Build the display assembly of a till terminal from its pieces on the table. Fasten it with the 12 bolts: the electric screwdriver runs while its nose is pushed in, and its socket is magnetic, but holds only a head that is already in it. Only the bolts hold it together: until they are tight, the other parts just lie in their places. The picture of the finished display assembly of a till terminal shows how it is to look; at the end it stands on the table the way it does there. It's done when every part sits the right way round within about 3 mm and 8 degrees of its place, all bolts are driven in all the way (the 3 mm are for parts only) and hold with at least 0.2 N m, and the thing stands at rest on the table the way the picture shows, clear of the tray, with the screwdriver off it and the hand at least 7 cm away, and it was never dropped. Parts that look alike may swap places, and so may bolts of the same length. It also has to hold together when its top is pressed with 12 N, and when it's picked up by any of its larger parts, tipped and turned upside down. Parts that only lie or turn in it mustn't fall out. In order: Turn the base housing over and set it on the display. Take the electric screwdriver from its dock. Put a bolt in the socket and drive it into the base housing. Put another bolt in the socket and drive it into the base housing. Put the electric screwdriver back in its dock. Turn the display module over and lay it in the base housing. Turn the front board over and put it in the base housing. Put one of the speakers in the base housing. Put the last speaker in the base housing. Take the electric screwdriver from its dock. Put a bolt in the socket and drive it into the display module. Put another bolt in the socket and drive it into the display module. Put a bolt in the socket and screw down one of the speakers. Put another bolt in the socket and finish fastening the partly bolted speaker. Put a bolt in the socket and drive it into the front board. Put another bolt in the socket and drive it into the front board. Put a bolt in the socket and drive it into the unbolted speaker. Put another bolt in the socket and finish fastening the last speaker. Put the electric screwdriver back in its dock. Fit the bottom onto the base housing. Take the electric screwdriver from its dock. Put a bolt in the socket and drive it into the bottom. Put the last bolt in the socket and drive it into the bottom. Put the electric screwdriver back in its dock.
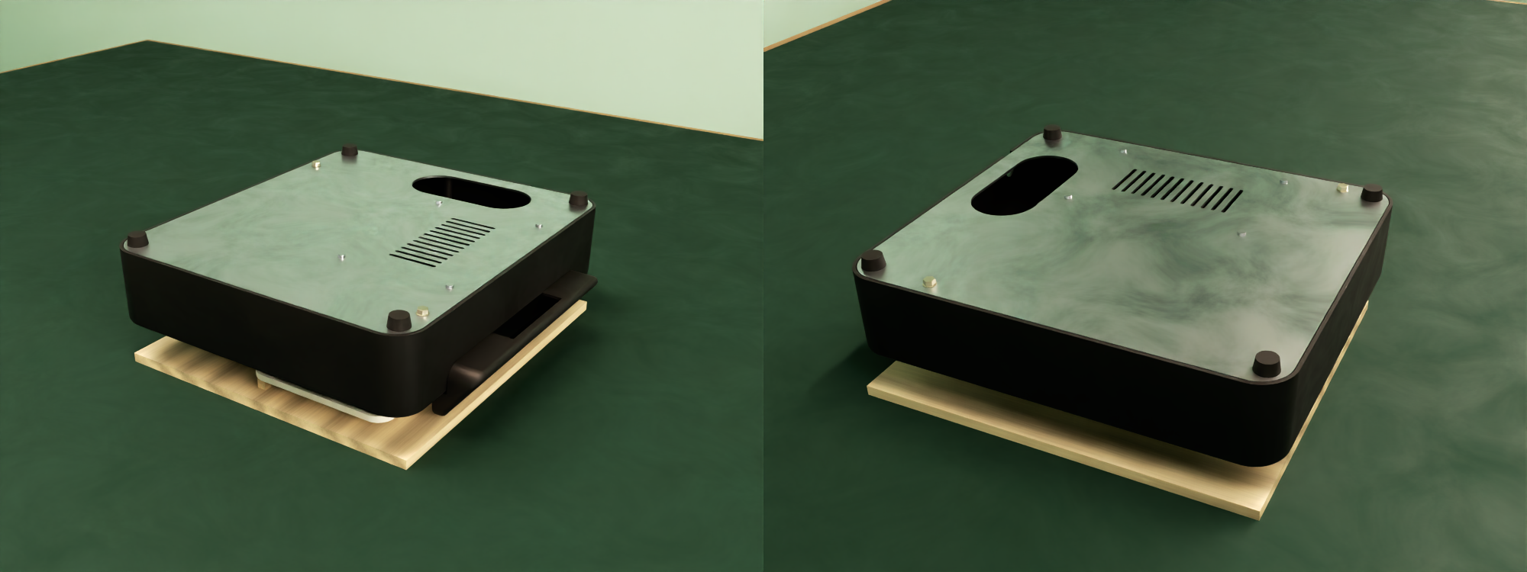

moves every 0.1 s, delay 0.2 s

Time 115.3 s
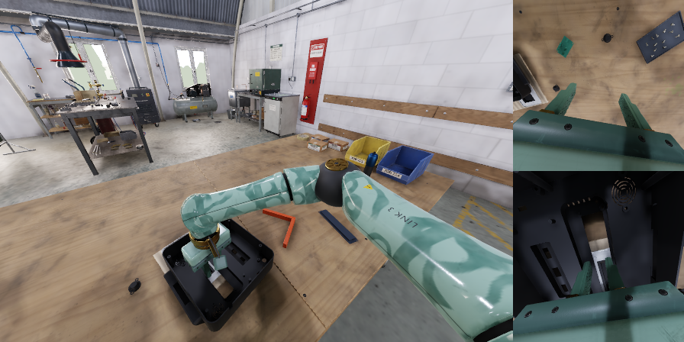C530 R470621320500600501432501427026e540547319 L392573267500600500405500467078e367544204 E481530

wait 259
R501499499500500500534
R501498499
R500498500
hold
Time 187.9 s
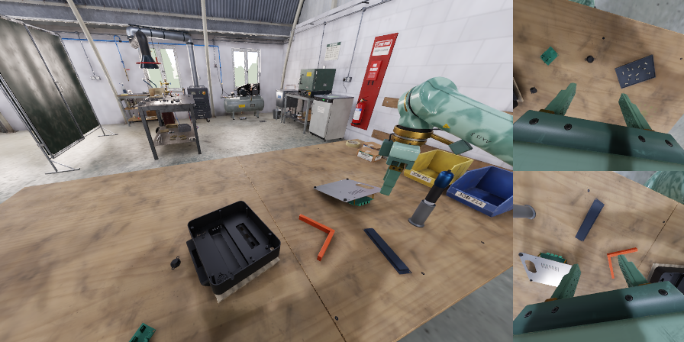C529 R592568347499600500438500421069e624538287 L391573267500600500405500467078e366544204 E481530

R551486504500496499500
R547487505500497499500
R542488505500497499500e498492502
R531490504
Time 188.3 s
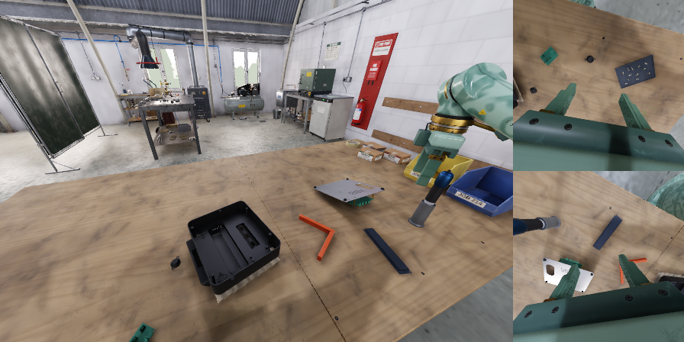C529 R614562349499600500443499418072e625538284 L391573267500600500405500467078e366544204 E481530

R520493501500499499500
R510498500
hold
R501499500
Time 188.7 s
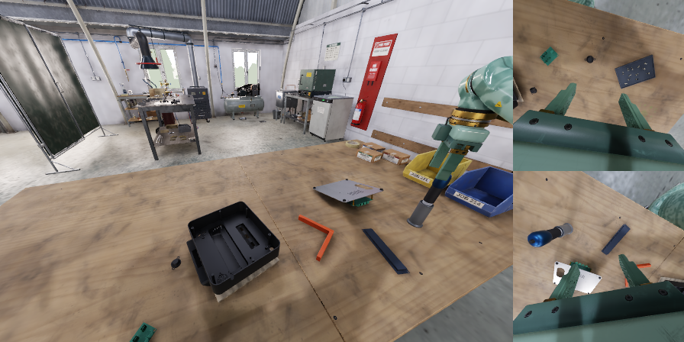C529 R625560351499600500445499417072e624536286 L391575268500600500405500467078e366544204 E481530

R500499500501500500500
R500499500
hold
hold
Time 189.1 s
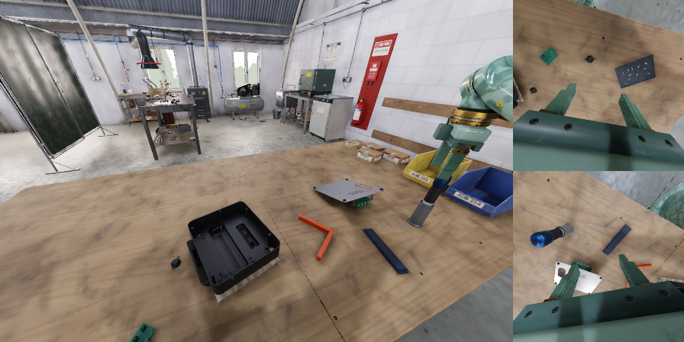C529 R625560351499600501445500417072e624536286 L391574268500600500405500467078e366544204 E481530

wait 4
R498496498 L500495499e501494498
R498487497 L501487498e502484496
R500477497 L501478498501500500500e503474495
R501473498e498475499 L500474498e503469496
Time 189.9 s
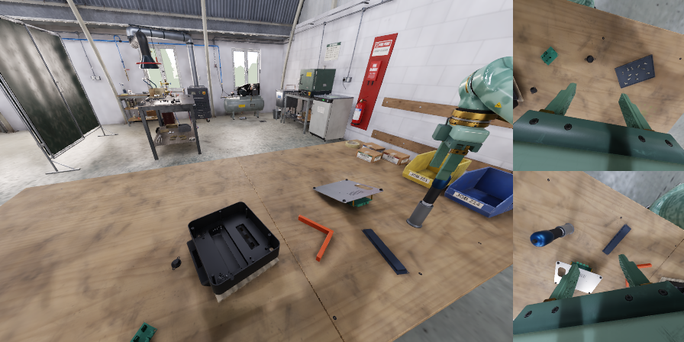C530 R625561352499600501445500416072e624538286 L391575268500600500405500467078e366545204 E481530

R499472500e497472499 L500472500e503467496
R499475500e497472498 L500474501e503469497
R500479500e498476499 L500479500e503474498
R500487501 L500487500
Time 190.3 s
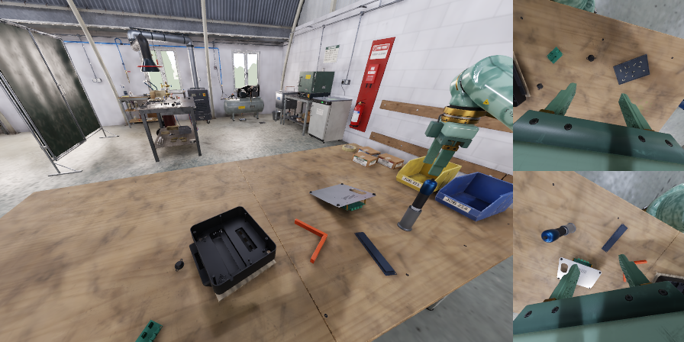C530 R623559356499600501445500416072e621537290 L390574273500600501406501467078e366543207 E481530

L500496501499500500500e501492500
L499500501
R500499500
hold
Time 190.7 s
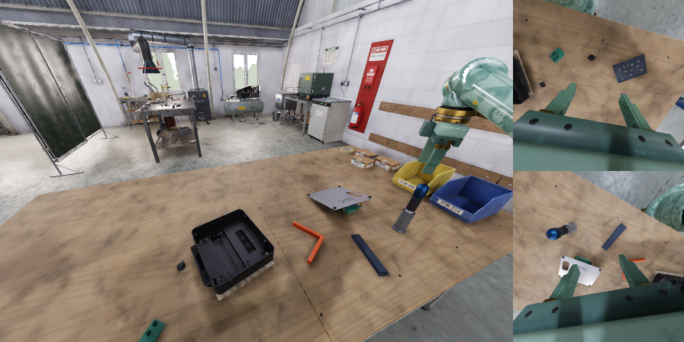C530 R622560359499600500445500417072e620535292 L389575276500600500405500467078e366541210 E481530

hold
hold
hold
hold
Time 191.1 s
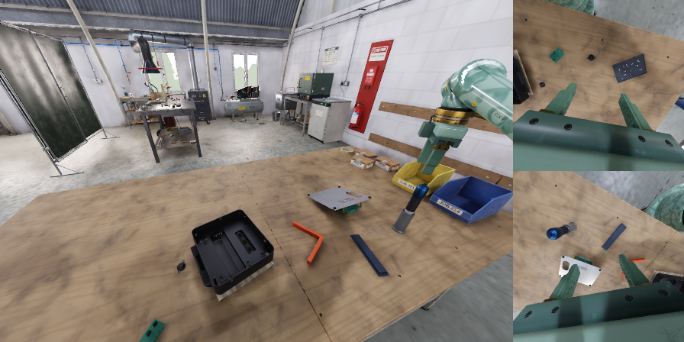C529 R622561359499600501445500417072e620535292 L389575276500600500405500467078e366541210 E481530

hold
B500497500
B500488500
B501477500
B501466500
B501457499
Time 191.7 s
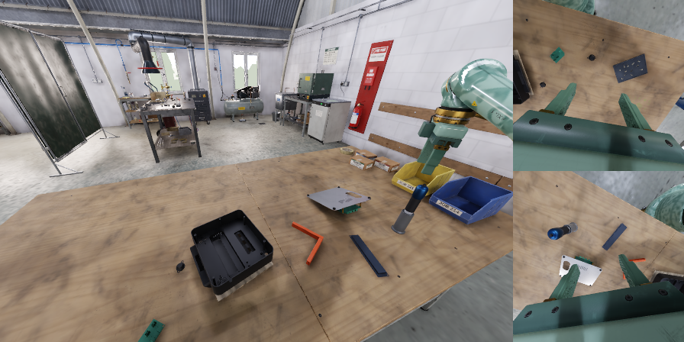C529 R622560359500600501445500417072e621535293 L389576276501600500405501467078e367541210 E481530

B501451500
B501450500
B501452500
B501457499
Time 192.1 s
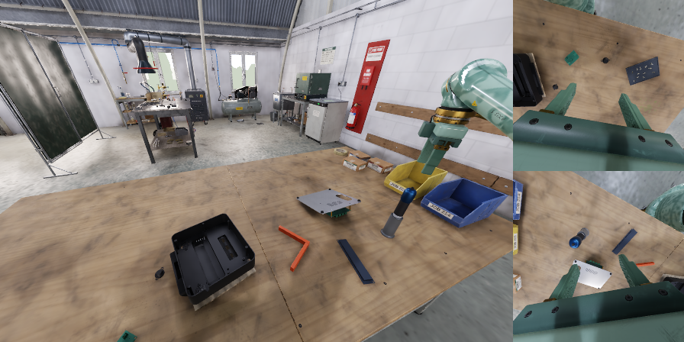C529 R622560359499600501445500417072e620535292 L389575276500600500405500467078e366541210 E481530

B501466500
B500478500
B500490500
hold
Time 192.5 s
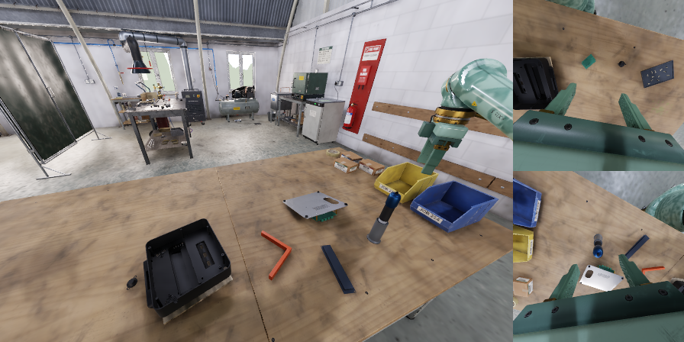C530 R622561359499600501445500417072e619535292 L388575275500600500405500467078e365541209 E481530

hold
hold
hold
hold
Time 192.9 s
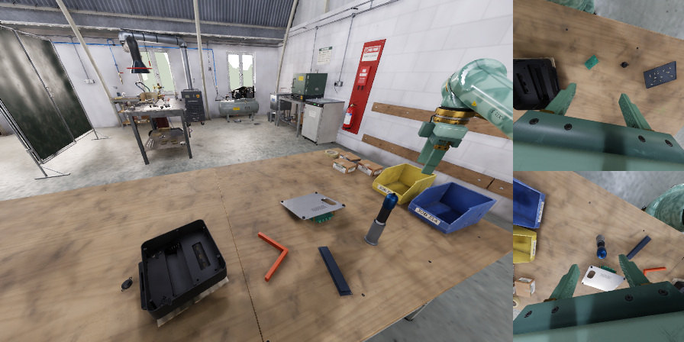C529 R622560359499600501445500417072e620535293 L389575276500600500405500467078e366541210 E481530

hold
hold
hold
hold
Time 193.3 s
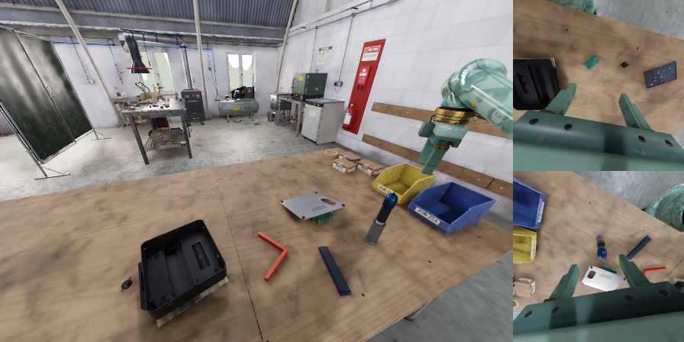C529 R622560359499600501445500417072e620535292 L389575276500600500405500467078e366541210 E481530

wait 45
R500501500
R499504500
R497510500
R494517501
